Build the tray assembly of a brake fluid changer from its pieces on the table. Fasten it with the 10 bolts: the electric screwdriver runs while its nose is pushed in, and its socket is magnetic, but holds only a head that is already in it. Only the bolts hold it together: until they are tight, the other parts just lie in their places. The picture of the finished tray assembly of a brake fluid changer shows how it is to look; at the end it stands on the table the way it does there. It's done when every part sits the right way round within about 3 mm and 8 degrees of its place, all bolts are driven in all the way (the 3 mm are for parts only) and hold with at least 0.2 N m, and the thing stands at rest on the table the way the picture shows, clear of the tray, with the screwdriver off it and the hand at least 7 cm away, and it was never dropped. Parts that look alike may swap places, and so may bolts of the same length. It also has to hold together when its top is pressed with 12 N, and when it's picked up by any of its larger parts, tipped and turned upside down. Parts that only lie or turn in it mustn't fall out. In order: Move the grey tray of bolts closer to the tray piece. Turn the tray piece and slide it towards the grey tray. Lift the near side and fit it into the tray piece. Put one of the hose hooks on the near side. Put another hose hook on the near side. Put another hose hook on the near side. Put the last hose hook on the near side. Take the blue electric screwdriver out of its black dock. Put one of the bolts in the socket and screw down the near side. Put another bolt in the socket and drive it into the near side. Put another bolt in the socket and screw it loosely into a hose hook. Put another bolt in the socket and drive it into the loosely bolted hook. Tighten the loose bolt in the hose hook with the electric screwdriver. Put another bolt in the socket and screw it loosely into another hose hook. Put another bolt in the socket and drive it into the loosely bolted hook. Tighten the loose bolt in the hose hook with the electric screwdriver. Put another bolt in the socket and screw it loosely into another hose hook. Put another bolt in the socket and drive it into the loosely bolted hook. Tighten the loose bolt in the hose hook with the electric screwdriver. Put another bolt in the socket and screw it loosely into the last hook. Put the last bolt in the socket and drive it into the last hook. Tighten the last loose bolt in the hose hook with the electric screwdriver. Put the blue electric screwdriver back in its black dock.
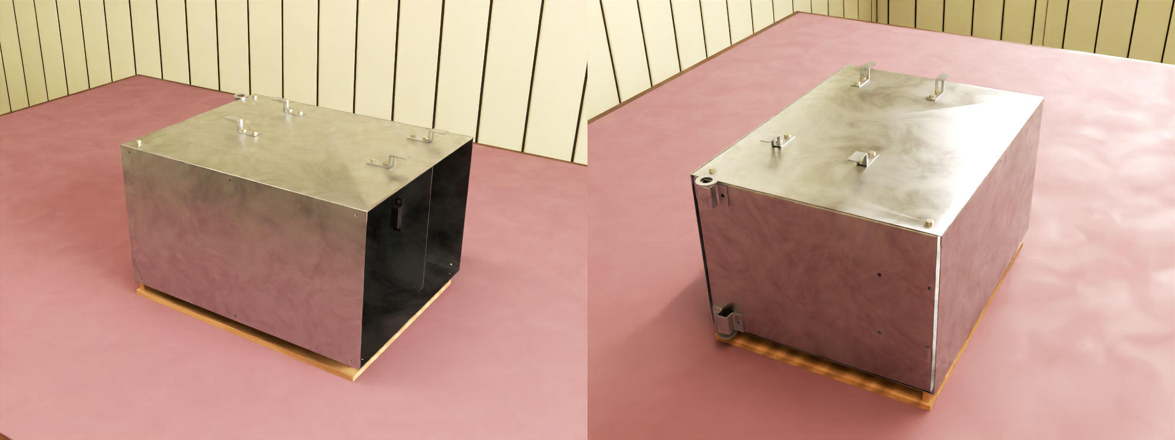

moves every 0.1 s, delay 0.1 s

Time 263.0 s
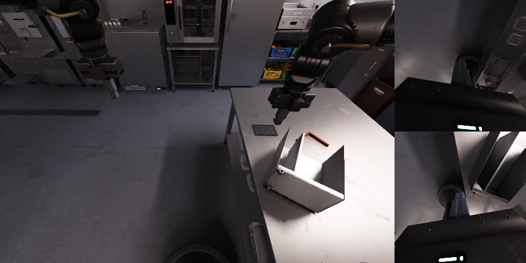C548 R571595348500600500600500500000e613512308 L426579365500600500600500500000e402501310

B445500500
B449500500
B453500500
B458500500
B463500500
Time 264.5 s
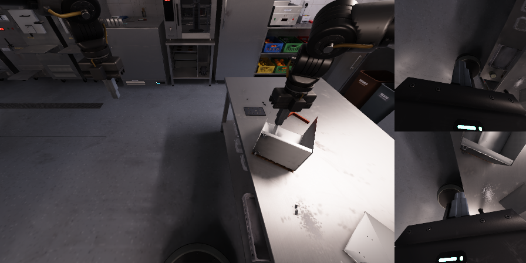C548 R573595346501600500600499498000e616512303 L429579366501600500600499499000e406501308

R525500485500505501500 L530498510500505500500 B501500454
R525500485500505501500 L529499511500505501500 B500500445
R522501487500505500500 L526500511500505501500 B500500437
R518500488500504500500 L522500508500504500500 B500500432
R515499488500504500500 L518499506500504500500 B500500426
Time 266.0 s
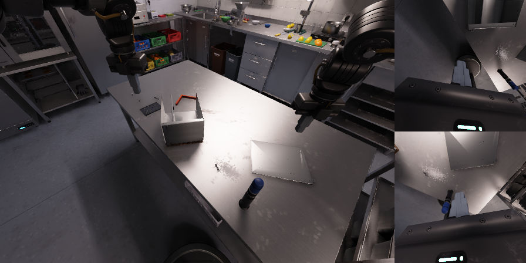C548 R584595339500600500599500489000e625513295 L442579372500600500599500490000e418503313

R480500512500496500500 L475500491500496500500 B500500472
R477499513500495499500e479494515 L473500490500495500500 B500500483
R476499514500495499500 L472500489500495500500 B500500493
R477500513500495500500 L473500488500495500500
R482500510500496500500 L479500490 B500500499
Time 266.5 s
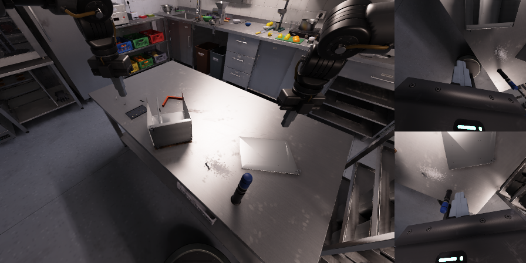C548 R575595345500600500600500496000e617512301 L431579367500600500600500497000e408502310

R490500505 L489500494500498500500 B500500497
R498500501 L499499498 B500500495
R503500499 L503499500500500500500 B500500494
R504500499 L504499501 B500500493
R503500499 L502500501 B500500492
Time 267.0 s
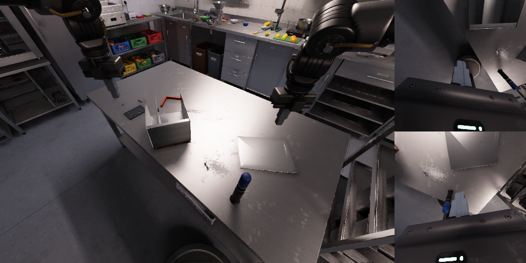C548 R572595347500600500600500499000e613511304 L427579366500600500600500499000e403502308

R501500499 L501500501 B500500491
R501500498500501500500 L502500501500501500500 B500500491
R502500498 L503500501 B500500489
R504500498 L504500501 B500500488
R504500499 L504500501 B500500487
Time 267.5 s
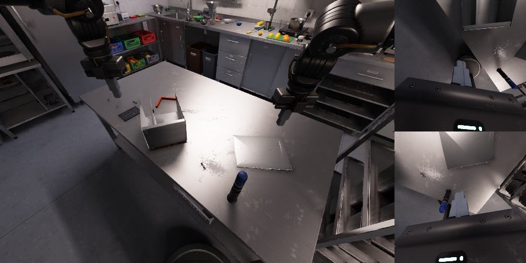C548 R573595346500600500600500498000e615512303 L428579366500600500600500498000e405502308

R503499499 L503500501 B500500486
R502499499500501500500 L502500501500501500500 B500500485
L502500501 B500500485
R501500499 B500500485
R501500499 L502500500 B500500483
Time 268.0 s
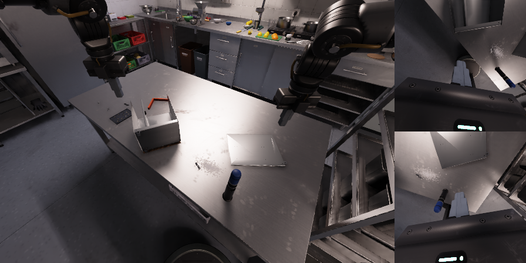C548 R574595346500600500600500497000e615512303 L430579367500600500600500497000e405502308

R502500498 L502500501 B500500483
B500500483
B500500483
R501500500 L501500500 B500500482
B500500482
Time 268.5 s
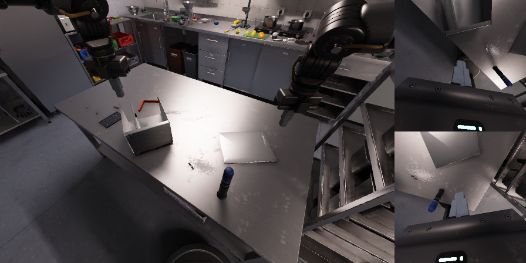C548 R575595346500600500600500497000e616512302 L430579367500600500600500497000e406502309

R501500499500501500500 B500500481
L501499500500501500500 B500500482
B500500482
L500499500500500500500 B500500482
R501499498 L501499498500500500500 B500500502
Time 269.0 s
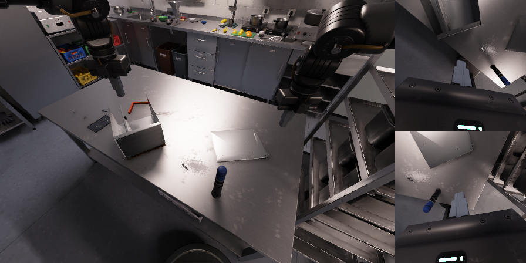C548 R575595345501600499600499497000e617512302 L431579367500600500600500497000e407502307

R501498496501499501500 L502495492
R497498497 L498494489501499500500
R498499499 L497499497
R502501500500501499500 L501502504500500500500
L505502505
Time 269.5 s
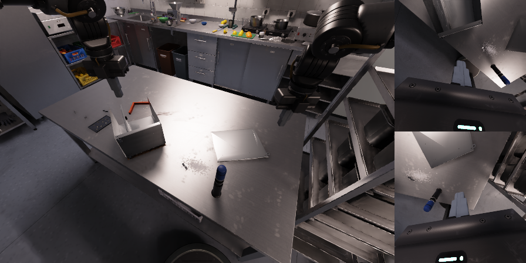C548 R575595346500600500600500497000e617512303 L430579367500600500600500497000e407502309

hold
R502499498 L503498499
hold
hold
hold
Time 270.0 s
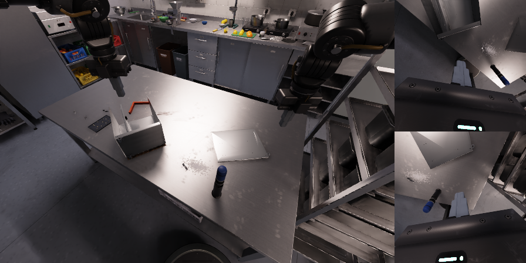C548 R575595345501600500600499497000e616512302 L431579367500600500600500497000e407502309

hold
hold
hold
hold
hold
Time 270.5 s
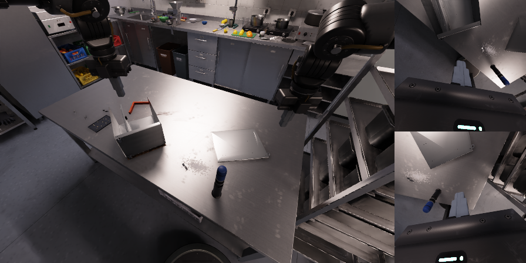C548 R575595345501600500600499497000e616512302 L431579367500600500600500497000e407502309

hold
hold
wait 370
R498500502 L503501501
R496501505e493496502 L506503502
R494502511e488493504 L513507505501500500500
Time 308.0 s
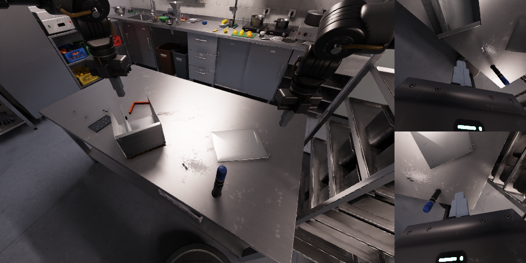C548 R574595346501600500600499497000e615511303 L432579368500600500600500497000e408502310

R493503517501499500500 L519511508502499500500
R491504525503498501500 L526514511504498500500
R491506532504497501500 L531516513506497500500
R493507537505496501500 L535517514508496501500
R496509539506495501500 L536518515509496501500
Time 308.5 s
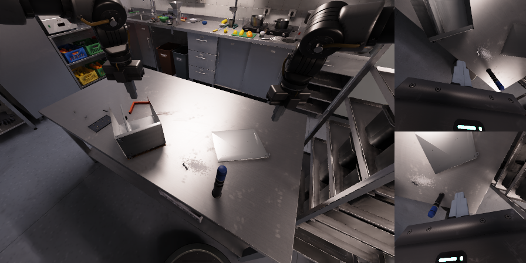C548 R570597358500600504600500500000e607512309 L443585372500600506600500500000e414507315

R498509540507495501500 L536519516510495500500
R501509541508494501500 L536518516511495500500
R502509542509494502500 L536517516512495500500
R503509541509494501500 L536516515513495500500
R505510541509494501500 L535517515513494499500
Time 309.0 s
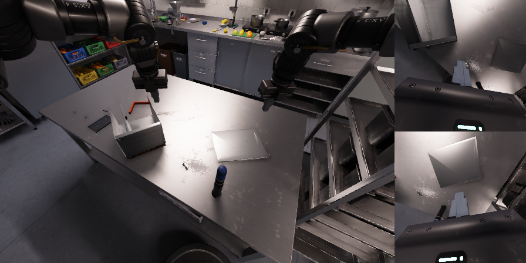C548 R570602378496599516599502510000e601519315 L462594380497597524600501509000e424513320

R505510541509494501500 L535517516512495499500
R506510541509494501500 L535518515511495499500
R507510540508494500500 L536517515511496499500e533513506
R508509539507495500500e485523513 L535516514510496499500
R507508538506496500500 L535516513508497499500
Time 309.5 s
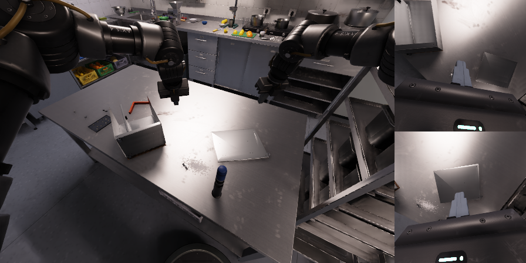C548 R572606397493596527598501520000e597525319 L478602387496591541599497517000e435519323

R506507533504498500500 L531515511506498500500
R505506527503499500500 L526513510505498500500
R504505519502499500500 L519510507
R502503512 L512506504
R501501506 L507502501
